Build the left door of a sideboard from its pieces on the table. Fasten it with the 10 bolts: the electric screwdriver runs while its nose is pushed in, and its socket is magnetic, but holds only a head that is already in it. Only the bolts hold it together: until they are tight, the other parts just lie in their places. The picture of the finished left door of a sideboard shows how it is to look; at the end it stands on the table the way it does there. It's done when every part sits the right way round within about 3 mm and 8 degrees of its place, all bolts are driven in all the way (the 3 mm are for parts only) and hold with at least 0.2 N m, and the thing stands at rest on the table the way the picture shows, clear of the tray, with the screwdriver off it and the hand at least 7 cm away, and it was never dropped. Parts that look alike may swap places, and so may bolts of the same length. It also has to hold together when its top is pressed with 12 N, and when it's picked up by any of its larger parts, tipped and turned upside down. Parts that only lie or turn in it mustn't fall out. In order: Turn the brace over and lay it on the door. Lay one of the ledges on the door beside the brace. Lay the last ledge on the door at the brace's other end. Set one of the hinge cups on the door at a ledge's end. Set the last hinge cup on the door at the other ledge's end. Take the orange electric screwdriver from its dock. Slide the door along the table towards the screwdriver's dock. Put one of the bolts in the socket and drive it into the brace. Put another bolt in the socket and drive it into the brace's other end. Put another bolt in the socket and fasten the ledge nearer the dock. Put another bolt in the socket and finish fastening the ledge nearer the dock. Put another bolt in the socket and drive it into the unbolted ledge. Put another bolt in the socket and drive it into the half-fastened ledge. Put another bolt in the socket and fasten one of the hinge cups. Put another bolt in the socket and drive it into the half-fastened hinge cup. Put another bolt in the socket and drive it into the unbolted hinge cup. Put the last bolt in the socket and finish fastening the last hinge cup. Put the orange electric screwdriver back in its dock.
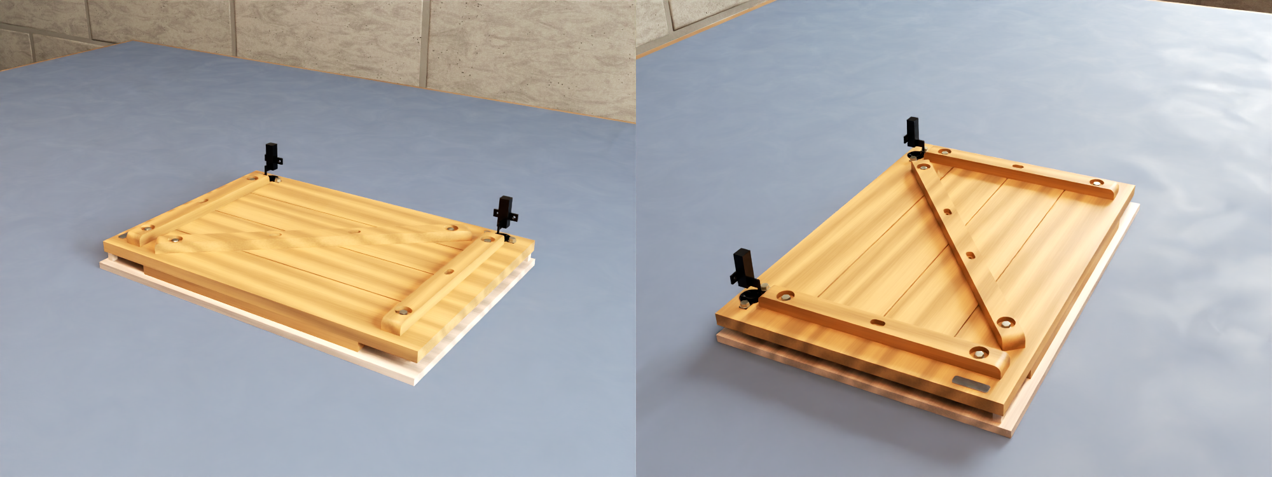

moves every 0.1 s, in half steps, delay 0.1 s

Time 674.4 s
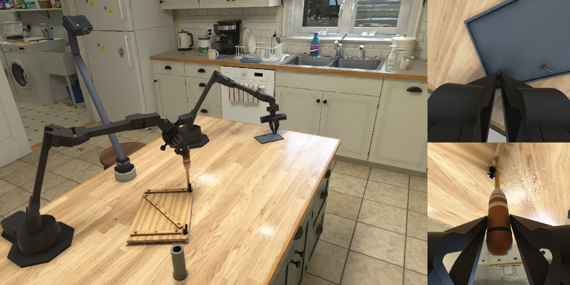C526 R463651530544587519456502590031 L582696672511599499401511510003

R500458500
R500460500
R502462498 L502500498500500500507
hold
R502462500
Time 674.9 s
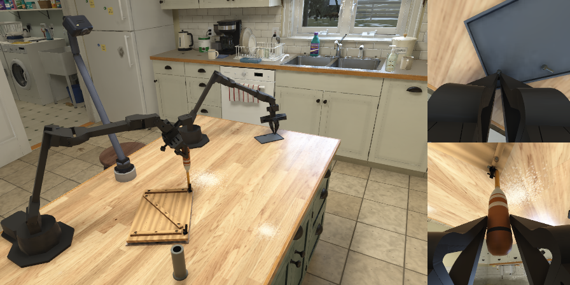C526 R463652530545587520456502590031 L582696672511599499401511510002

hold
R502464500
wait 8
L502500498500500500507
hold
hold
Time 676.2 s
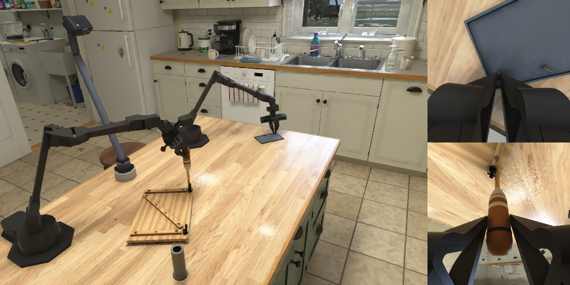C526 R463652530545587520456502590031 L582696672511599499401511510003

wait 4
R502462500
R504472503503500495500
R504484503503500496500
R503494505500500498500
R503500505500500500500
R502500502
R500502502500500500500
R498504502500500502500
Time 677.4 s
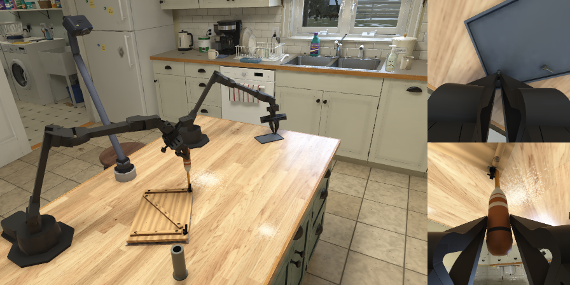C526 R464653530545587519456503590031 L582696672511599499401511510003

R497508504
hold
hold
hold
R498506502
R498508502
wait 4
